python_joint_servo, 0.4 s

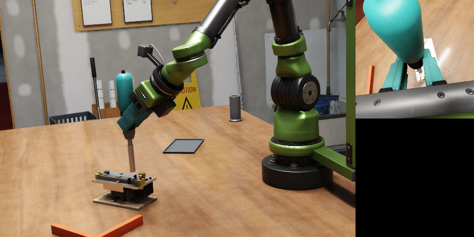R joints -24 8 4 122 -82 66 -81, 401 25 197, 50 -57 -65, -74 -67 0, 30. Camera 561 1185 455, -22 -95 -22, -97 24 -7
arm.servo_j([-0.420, 0.146, 0.061, 2.129, -1.430, 1.145, -1.417])
arm.gripper.move(0.030)

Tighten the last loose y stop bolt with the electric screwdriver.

arm.servo_j([-0.431, 0.133, 0.070, 2.142, -1.432, 1.162, -1.409])
arm.gripper.move(0.000)
